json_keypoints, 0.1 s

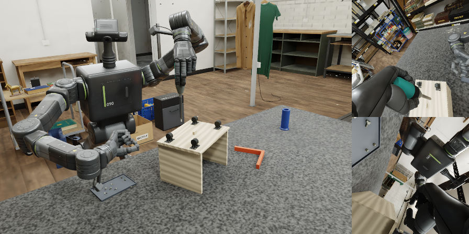R 516 -105 166, 15 99 -7, -99 16 4, 1, tips 18 35 106, 18 59 108, 6 43 74, -10 40 66, -21 39 60. L 569 54 378, -1 -1 -100, -85 52 1, 29, tips 16 -23 124, 24 -66 125, 6 -67 125, -10 -43 56, -22 -42 51. Base. Camera 1336 -492 600, -77 53 -35, 57 82 -4
{"right": {"points": [498.1, -223.5, 174.2, 527.0, -106.8, 165.8, 506.0, -103.5, 166.6], "thumb": [17.7, 34.8, 106.1], "index": [18.3, 59.1, 107.9], "middle": [6.1, 43.2, 74.1], "ring": [-9.6, 40.3, 65.5], "little": [-21.4, 39.3, 59.7]}, "left": {"points": [570.3, 55.1, 497.8, 548.2, 67.1, 378.0, 589.9, 41.8, 377.7], "thumb": [16.0, -22.7, 124.5], "index": [24.1, -66.3, 125.1], "middle": [6.5, -66.5, 124.9], "ring": [-10.0, -42.5, 56.0], "little": [-21.6, -41.5, 51.1]}, "base": [0.0, 0.0, 0.000]}

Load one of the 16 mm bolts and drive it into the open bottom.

{"right": {"points": [497.9, -223.9, 173.9, 526.7, -107.2, 165.5, 505.8, -103.9, 166.4], "thumb": [17.8, 34.9, 106.1], "index": [18.3, 59.6, 108.1], "middle": [6.1, 43.2, 74.2], "ring": [-9.6, 40.3, 65.6], "little": [-21.5, 39.6, 59.3]}, "left": {"points": [587.1, 111.8, 493.7, 570.9, 119.9, 373.9, 600.4, 102.4, 373.6], "thumb": [18.8, -49.7, 116.3], "index": [21.4, -52.0, 120.4], "middle": [6.2, -55.0, 120.7], "ring": [-10.1, -42.0, 56.2], "little": [-21.0, -40.8, 51.4]}, "base": [0.0, -0.1, 0.000]}
